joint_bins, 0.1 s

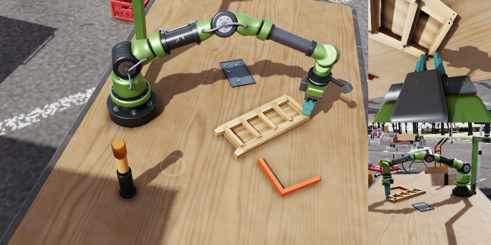R joints -24 66 -35 46 6 89 159, 580 112 48, 0 0 -100, 11 99 0, 22. Camera 374 -795 888, -16 65 -74, 97 24 1

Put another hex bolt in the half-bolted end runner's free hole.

128 127 128 127 127 130 128 60
